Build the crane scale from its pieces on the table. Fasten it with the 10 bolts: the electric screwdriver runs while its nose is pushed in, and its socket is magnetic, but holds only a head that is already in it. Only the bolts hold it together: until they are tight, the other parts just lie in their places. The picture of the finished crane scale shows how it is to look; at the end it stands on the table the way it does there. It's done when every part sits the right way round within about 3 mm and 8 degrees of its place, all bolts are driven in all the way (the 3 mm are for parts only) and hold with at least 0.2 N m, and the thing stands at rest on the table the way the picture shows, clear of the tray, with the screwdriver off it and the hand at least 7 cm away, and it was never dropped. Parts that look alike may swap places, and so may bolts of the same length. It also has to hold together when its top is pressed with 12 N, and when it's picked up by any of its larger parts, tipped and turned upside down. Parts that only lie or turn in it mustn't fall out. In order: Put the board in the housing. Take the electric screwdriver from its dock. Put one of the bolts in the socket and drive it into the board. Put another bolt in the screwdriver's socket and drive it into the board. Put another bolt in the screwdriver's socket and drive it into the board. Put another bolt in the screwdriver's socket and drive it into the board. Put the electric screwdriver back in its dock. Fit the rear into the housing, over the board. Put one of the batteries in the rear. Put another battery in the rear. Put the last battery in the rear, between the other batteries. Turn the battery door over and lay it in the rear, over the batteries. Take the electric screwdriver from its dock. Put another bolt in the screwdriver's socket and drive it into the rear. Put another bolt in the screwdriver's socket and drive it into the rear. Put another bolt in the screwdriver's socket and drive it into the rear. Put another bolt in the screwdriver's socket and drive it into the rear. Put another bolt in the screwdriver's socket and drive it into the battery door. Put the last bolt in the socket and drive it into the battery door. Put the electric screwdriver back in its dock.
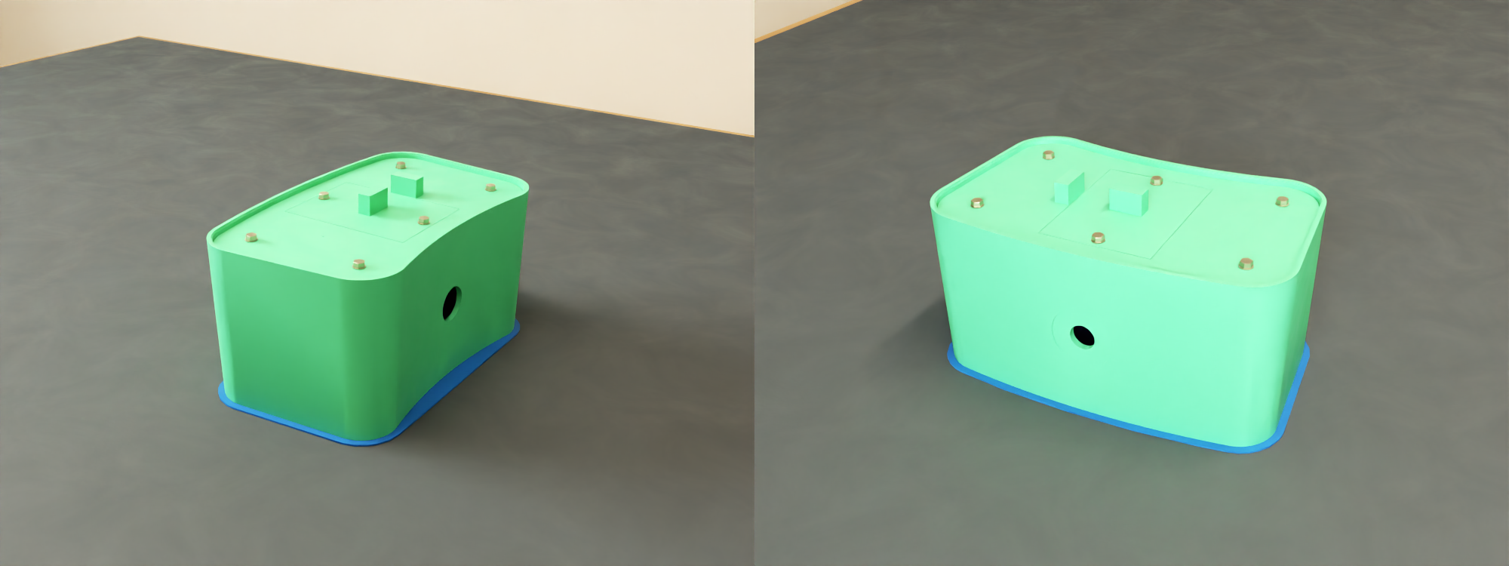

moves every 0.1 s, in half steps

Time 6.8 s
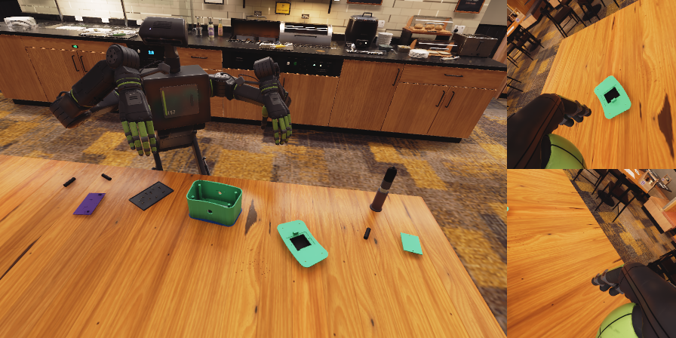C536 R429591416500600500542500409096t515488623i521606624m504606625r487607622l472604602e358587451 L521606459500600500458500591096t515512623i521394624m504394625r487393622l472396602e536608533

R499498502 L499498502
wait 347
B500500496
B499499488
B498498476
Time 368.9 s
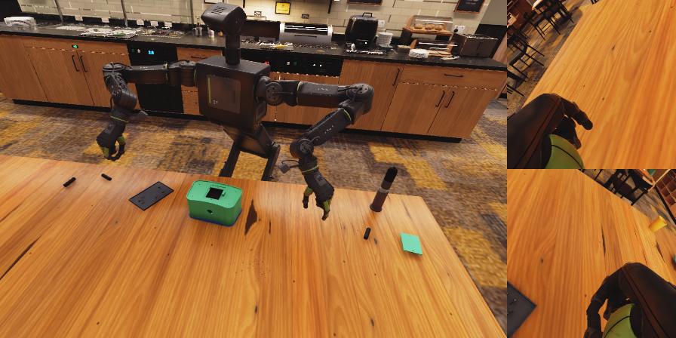C536 R379639458500600500452500413000t515543606i519551608m506544569r490541561l478540555e354589548 L563654411502600495429505571041t515492625i515415625m506456574r490460566l478461559e599579476

L575510498503430499500
L575508498503430499500
L574508497502430501500
L571508498502430501500
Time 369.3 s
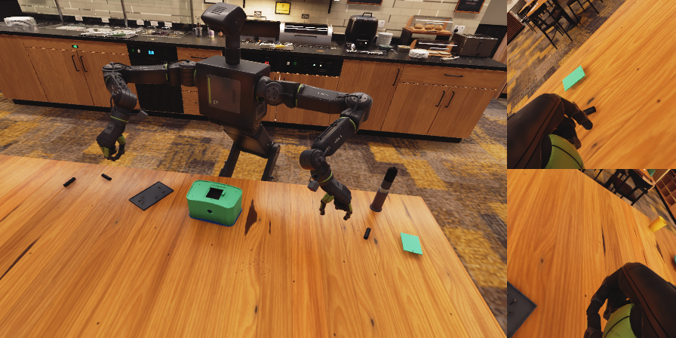C536 R379639458500600500452500413000t515543606i519551608m506544569r490541561l478540555e354589548 L580656410503600498403503525041t515492625i515415625m506456574r490460566l478461559e599586474

L569508497502430501500
L569510497500432500500
L571508498500432500500
L575504498500432500500
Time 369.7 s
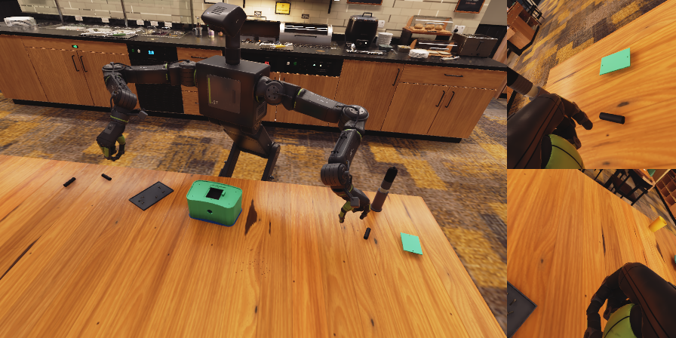C536 R380639458500600500452500413000t515543606i519551608m506544569r490541561l478540555e354589548 L593659409502600500402502478041t515492625i515415625m506456574r490460566l478461559e597597471

L572506501500432500500
L566512502500432500500
L548522501498436499500e461538463
L528534500498442499500
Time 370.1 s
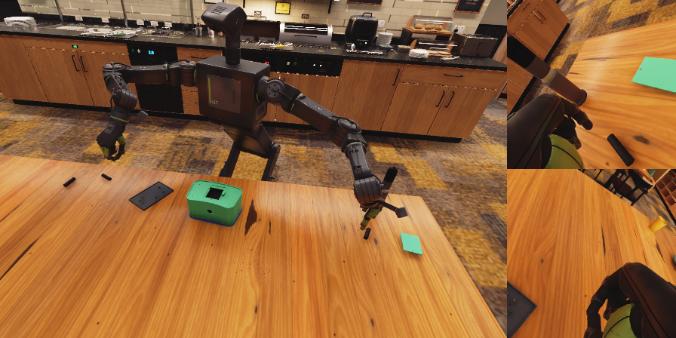C536 R380639458500600500452500413000t515543606i519551608m506544569r490541561l478540555e354589548 L610662408500600501431501428041t515492625i515415625m506456574r490460566l478461559e590607465

L513528501499460497500
L502514504
hold
L501496503
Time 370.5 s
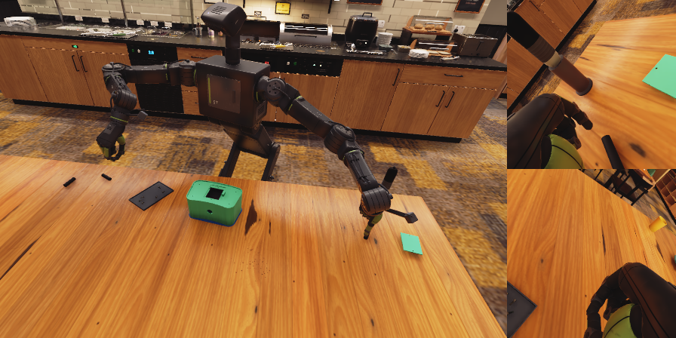C536 R379639458500600500452500413000t515543606i519551608m506544569r490541561l478540555e354589548 L611667408501600501445502417041t515492625i515415625m506456574r490460566l478461559e585610461

L501496503500500500500
hold
hold
hold
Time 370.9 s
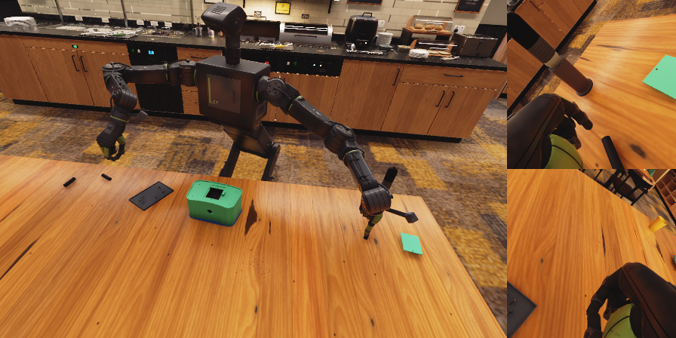C536 R379639458500600500452500413000t515543606i519551608m506544569r490541561l478540555e354589548 L611667408501600502445502417041t515492625i515415625m506456574r490460566l478461559e585610461

hold
L499496502
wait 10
L502508501
L504524500
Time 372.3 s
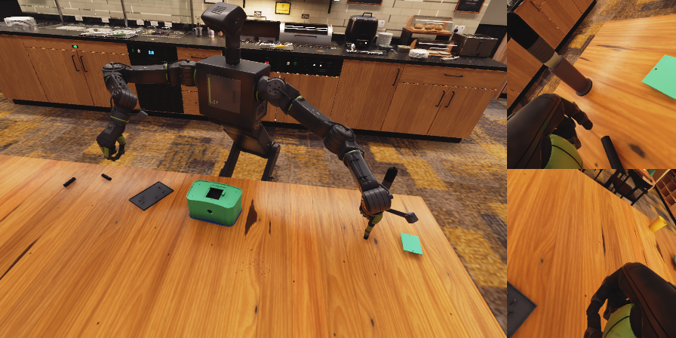C536 R380639458500600500452500413000t515543606i519551608m506544569r490541561l478540555e354589548 L611667408501600501445502417041t515492625i515415625m506456574r490460566l478461559e585611461

L504534498497498501500
L503534499
L502522501
L501506503
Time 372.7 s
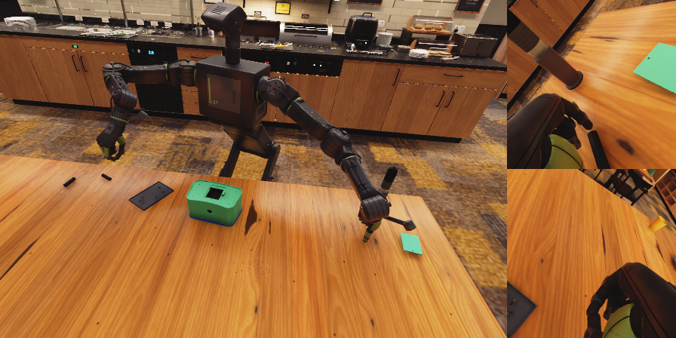C536 R380639458500600500452500413000t515543606i519551608m506544569r490541561l478540555e354589548 L612674407501600501445501416041t515492625i515415625m506456574r490460566l478461559e582614459

hold
hold
hold
Lt500496500i500505500
hold
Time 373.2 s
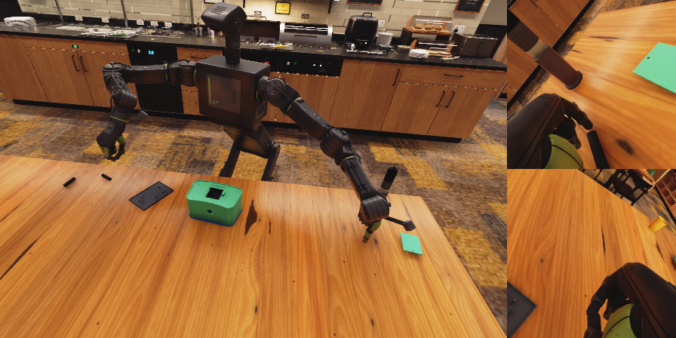C536 R379639458500600500452500413000t515543606i519551608m506544569r490541561l478540555e354589548 L612675407501600500445501416040t515491625i515416625m506456574r490460566l478461559e582614459

Li500505500
Lt500497500i500505500
Lt500497500i500505500
Lt500497500i500505500
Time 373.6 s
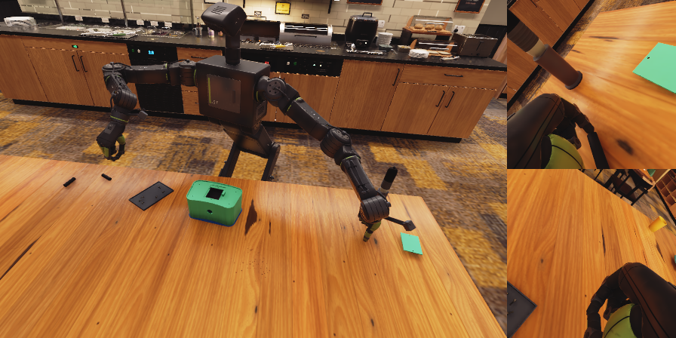C536 R380639458500600500452500413000t515543606i519551608m506544569r490541561l478540555e354589548 L612675407501600500445501416032t515487625i515423625m506456574r490460566l478461559e582614459

Lt500501500i500501500
Lt500496500i500504500m500500499
Lt501491499i501508499m500500497r500500497l501500498
Lt501489499i501509499
Lt501488498i501511498m500500497r500500497l501499497
Lm500500497r500500497l501500497
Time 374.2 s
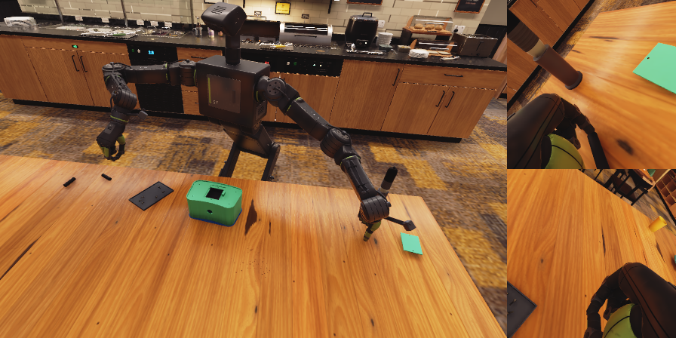C536 R379639458500600500452500413000t515543606i519551608m506544569r490541561l478540555e354589548 L612675407501600500445501416030t515485624i515424625m506456571r490460563l479461557e582614459

Lm500500497
Lm500500497r500500497l500500498
Lt500490499m500500497r500499497l500500498
Lm500500497l500500498
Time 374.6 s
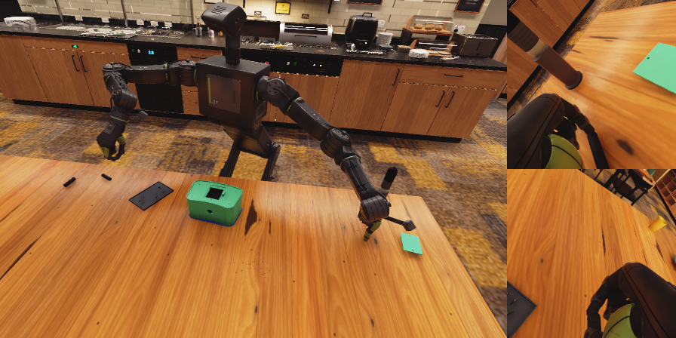C536 R380639458500600500452500413000t515543606i519551608m506544569r490541561l478540555e354589548 L612675407501600501445501416030t515485624i515424625m506456567r490459559l479461554e582614459

Lm500500497r500499497l500499498
Lt500489499m500500497
Lm500499498r500499498l500499499
Lm500499498l500499499
Lr500499499
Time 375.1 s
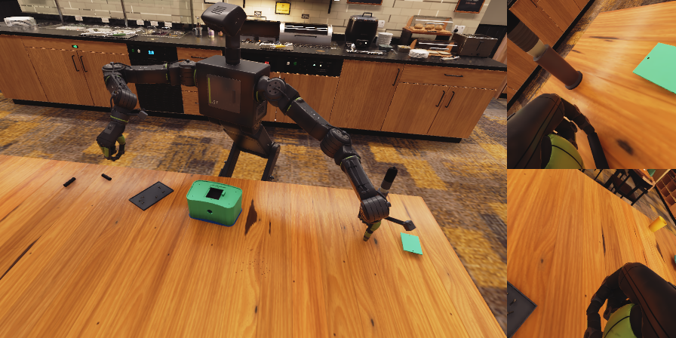C536 R380639458500600500452500413000t515543606i519551608m506544569r490541561l478540555e354589548 L612675407501600501445501416031t515485624i515424625m506455563r490458556l479459551e582614459

Lr500499499
hold
hold
Ll500499500
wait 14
Lt501489499
hold
hold
hold
hold
L499482502500508500500
L497456501500520500500e533474519
